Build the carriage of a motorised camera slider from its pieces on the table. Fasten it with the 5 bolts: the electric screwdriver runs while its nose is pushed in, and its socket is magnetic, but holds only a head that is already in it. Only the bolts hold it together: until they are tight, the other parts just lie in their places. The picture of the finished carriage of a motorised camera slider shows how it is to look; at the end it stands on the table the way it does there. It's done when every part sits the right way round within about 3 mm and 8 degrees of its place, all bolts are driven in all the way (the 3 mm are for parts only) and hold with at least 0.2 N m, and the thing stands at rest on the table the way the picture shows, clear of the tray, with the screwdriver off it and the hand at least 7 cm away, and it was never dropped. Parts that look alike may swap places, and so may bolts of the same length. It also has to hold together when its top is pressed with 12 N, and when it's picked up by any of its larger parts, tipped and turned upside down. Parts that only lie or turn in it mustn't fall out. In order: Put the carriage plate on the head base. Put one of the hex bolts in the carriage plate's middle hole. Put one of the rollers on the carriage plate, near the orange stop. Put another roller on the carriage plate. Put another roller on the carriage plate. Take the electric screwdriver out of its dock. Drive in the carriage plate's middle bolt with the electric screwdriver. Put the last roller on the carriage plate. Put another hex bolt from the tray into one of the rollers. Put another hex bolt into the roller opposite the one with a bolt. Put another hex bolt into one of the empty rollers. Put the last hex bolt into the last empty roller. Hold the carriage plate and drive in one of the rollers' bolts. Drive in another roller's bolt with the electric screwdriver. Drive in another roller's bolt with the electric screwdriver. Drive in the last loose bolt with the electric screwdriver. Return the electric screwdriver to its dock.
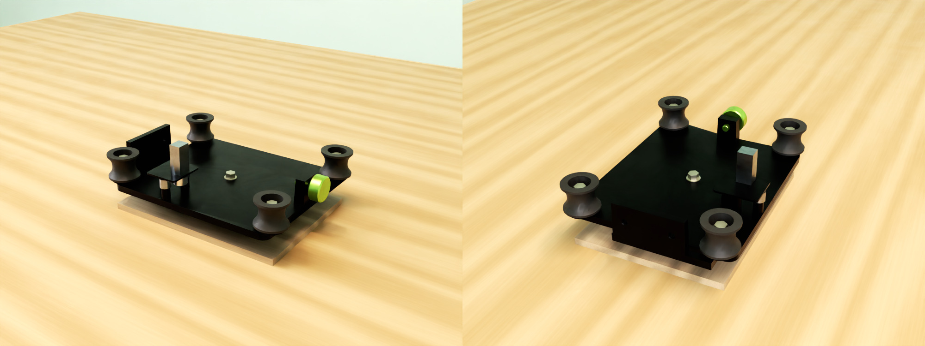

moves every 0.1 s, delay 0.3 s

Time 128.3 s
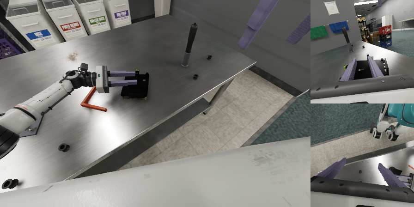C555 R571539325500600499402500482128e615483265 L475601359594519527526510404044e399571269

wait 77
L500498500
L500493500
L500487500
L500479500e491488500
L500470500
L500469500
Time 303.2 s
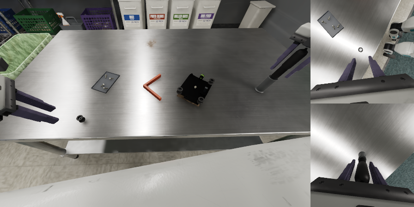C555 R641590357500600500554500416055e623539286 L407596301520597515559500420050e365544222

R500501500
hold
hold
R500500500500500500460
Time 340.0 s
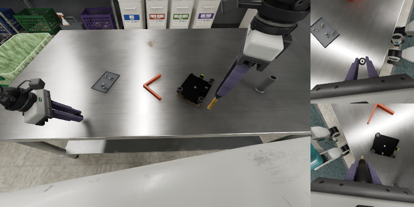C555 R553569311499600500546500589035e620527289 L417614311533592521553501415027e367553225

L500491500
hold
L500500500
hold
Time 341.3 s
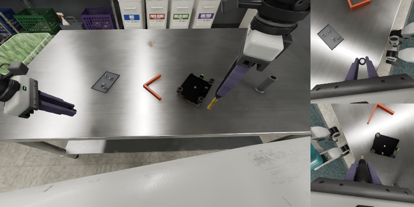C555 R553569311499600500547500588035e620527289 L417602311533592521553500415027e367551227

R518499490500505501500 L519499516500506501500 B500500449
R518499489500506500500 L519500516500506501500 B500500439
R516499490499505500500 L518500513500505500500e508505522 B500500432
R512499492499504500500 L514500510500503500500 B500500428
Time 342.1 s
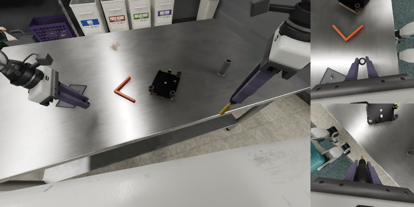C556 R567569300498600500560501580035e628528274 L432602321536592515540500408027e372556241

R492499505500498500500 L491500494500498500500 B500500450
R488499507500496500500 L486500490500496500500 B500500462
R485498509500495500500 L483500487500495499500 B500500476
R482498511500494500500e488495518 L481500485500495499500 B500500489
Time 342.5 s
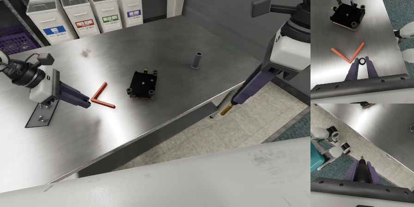C556 R566569301499600500560501580035e629528271 L431602322535592515539500408027e371556247

R481499511500494500500 L480500484500495500500
R484499509501496500500 L484500486500495500500
R490499505501497500500 L490499491
R496499502 L496500496500499500500
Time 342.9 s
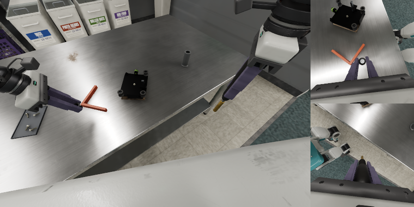C555 R556569310499600499548501587035e623527287 L420601313533592520551500414027e369552230

R499499501 L498500498
L499500499
hold
hold
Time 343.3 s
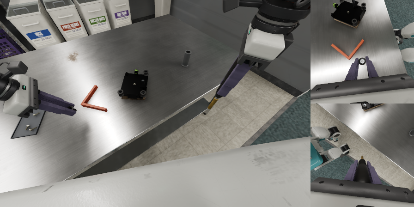C555 R554568311499600500546500589035e621526290 L417601311533592521553501415027e368549226

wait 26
L501500501
L502500503
L506499510
L511499518
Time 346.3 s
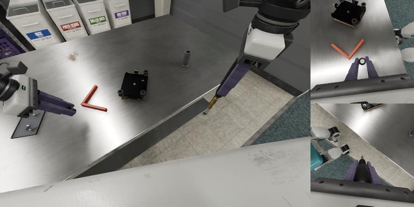C555 R554568311499600500546500589035e621526290 L417601310533592521553501415027e368549226

L518499528500499500500
L523499536
L525499540
L526499541
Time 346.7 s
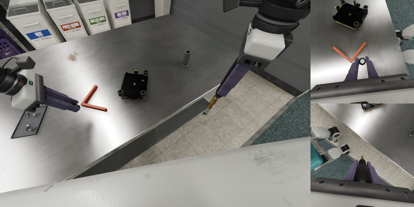C555 R554568311499600500546500589035e621526290 L421601316533592521553500415027e369552232

L526498542501499500500
L526497542501498500500
L527498542
L527499541
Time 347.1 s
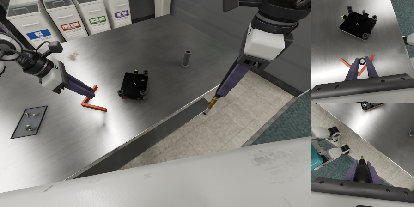C555 R554568311499600500546500589035e621526290 L432600334533592520554500416027e378558251

L526499541
L525499542502499501500
L525500542502498501500
L525500541
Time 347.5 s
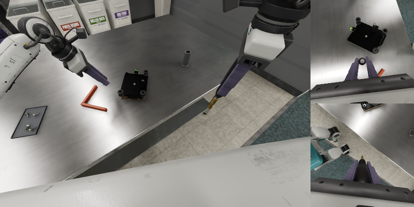C555 R554568311499600500546500589035e621526290 L443600352533592521555499416027e390558269

L523502537501499500500
L520504533
L513507523
L507508513
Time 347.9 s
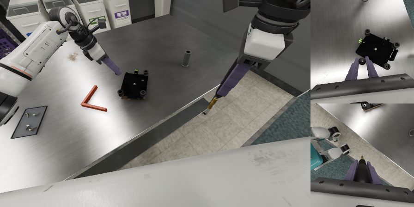C555 R554568311499600500546500589035e621526290 L454600370532592521556500417027e407553283

L502506506
L500503502
hold
hold
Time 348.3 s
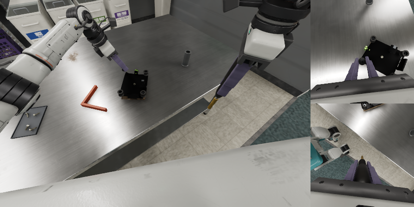C555 R553568311499600500546500589035e621526290 L459603378532592522556501417027e420549290

hold
L500500500
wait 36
L501501500
L502505501
L502511502
L502514502
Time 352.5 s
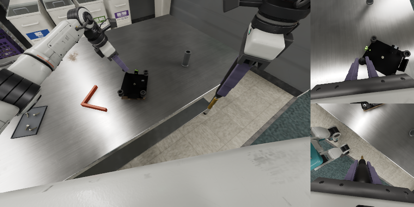C555 R554568311499600500546500589035e621526290 L459603378532592523556501417027e420549290

L502513501
L500510500
L499506500
L499503499500499500500
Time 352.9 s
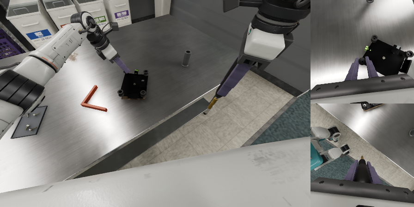C555 R554568311499600500546500589035e621526290 L460607379532592522556501417027e422551290

L500502499
hold
hold
L500500500500500500516
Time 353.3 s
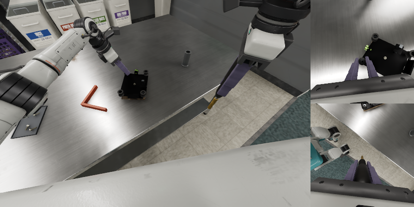C555 R554568311499600500546500589035e621526290 L460610379532592523557501418027e422552290

hold
hold
hold
hold
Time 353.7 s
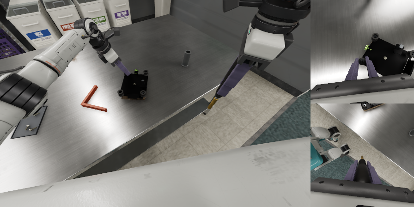C555 R554568311499600500546500589035e621526290 L460611379532592523557501418027e422552290

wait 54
L500499500
L500497500
L499492499
L497488498500500500503
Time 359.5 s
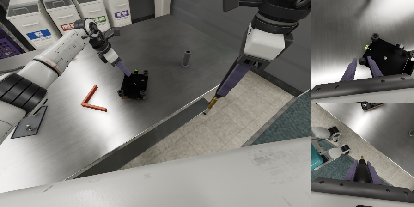C555 R554568311499600500546500589035e621526290 L460611379532592523557501418043e422552290

L491486493499498500500
L483486487497496501500
L472491479496493501500
L466496474496492502493
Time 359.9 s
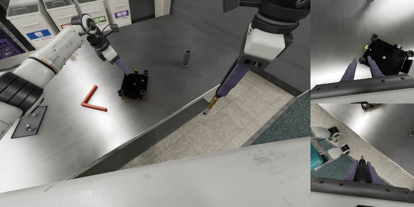C555 R554568311499600500546500589035e621526290 L459607378531592523557501418043e421551290

L461500471495491502500
L460501470494491502491
L459502469494490502500
L459502469494490502500e472506477
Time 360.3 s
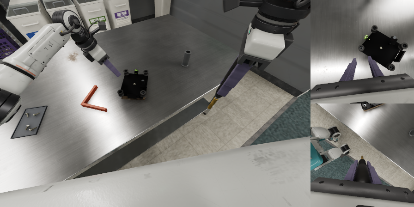C555 R554568311499600500546500589035e621526290 L446603369527594521566498425046e408553284

L459501469494491502500
L459501469494491502500
L459501468494490502500
L458502468494490502496
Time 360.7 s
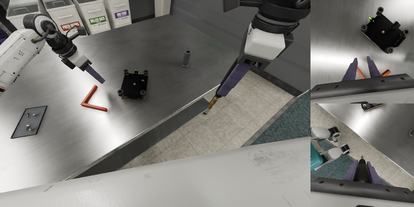C555 R554568311499600500546500589035e621526290 L429604355521596517576495436037e394555274

L458502468495491502500
L459501468496491503495
L459501468496490504505
L459502469496490504505
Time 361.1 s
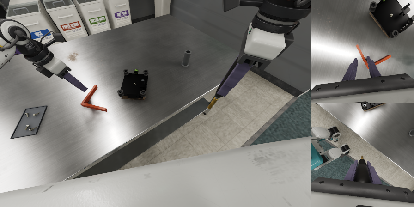C555 R554568311499600500546500589035e621526290 L410605341516598512585493448037e383555262

L459502469495490503500
L459501469496490503500
L458501469496490503500
L459502469496490503497
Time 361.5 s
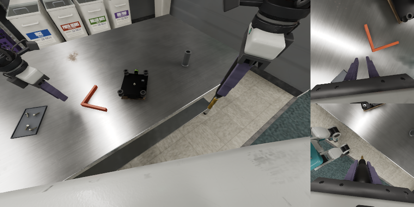C555 R554568311499600500546500589035e621526290 L390605325509599508593495464030e373552246

L460502470496490503500
L462503472496491504500
L468507477497492503500
L476512482498494502500
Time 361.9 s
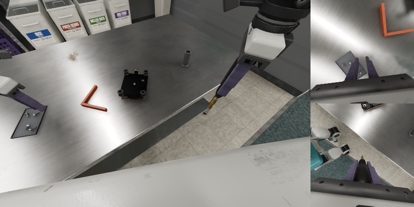C555 R554568311499600500546500589035e621526290 L375606313504600504597497477027e369549237

L485513489
L493512495499499501500
L498508499
L500504500
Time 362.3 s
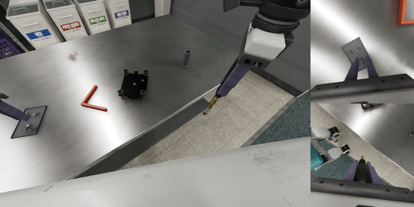C555 R554568311499600500546500589035e621526290 L362610304500600501599500487027e367546228

hold
hold
hold
hold
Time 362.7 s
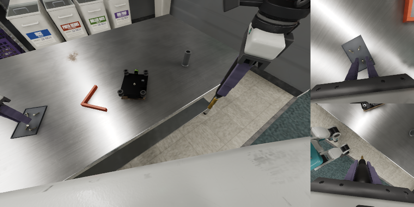C555 R554568311499600500546500589035e621526290 L361612303499600500599500488027e367547227

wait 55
L500501500500500500497
L500502500500500500507
L500504501500500500490
L500508501500500500495
L500512500
L500511500
L500509501
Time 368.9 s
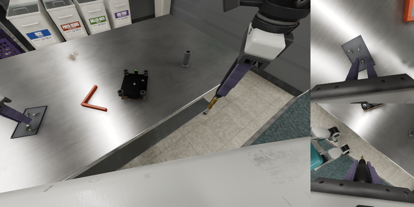C555 R554568311499600500546500589035e621526290 L361613303499600500599501488024e367547228

L500506500
L500504500
hold
hold
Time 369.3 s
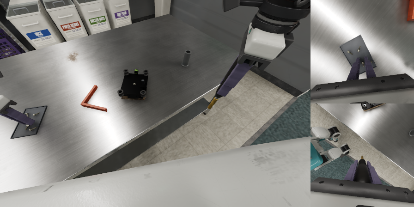C555 R554568311499600500546500589035e621526290 L361618303500600500599500488019e368548228

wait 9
L500500500500500500481
hold
hold
hold
hold
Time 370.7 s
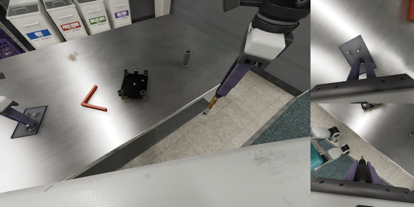C555 R554568311499600500546500589035e621526290 L361619303499600500599501488019e368549228

hold
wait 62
L500498500
L500493500
L499486499
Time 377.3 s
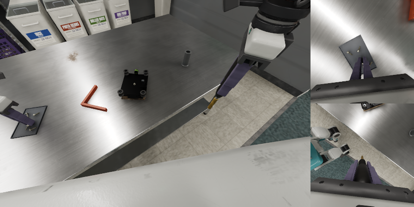C555 R554568311499600500546500589035e621526290 L361619303499600500599501488008e368549228

L500479499
L503472500
L509471503502501498500
L518475506505503496500
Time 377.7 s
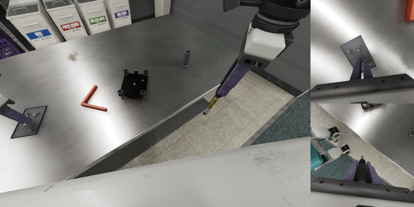C555 R554568311499600500546500589035e621526290 L361615303499600500599501488008e367548228

L529481510508505494500
L541488514511506492500
L548492517513507490500
L551494517514508489500
